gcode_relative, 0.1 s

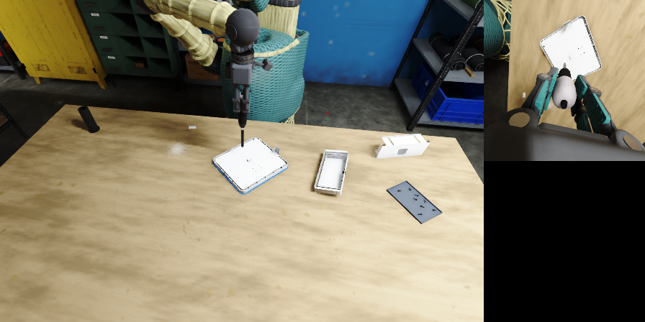R 540 253 264, -1 -2 -100, 91 42 -2, 33. Base. Camera 1134 634 750, -57 -37 -73, -54 84 -1

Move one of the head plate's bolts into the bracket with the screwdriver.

G91 G1 X-13.6 Y17.9 Z0.6 A0.0 B0.0 C0.0 S0.4
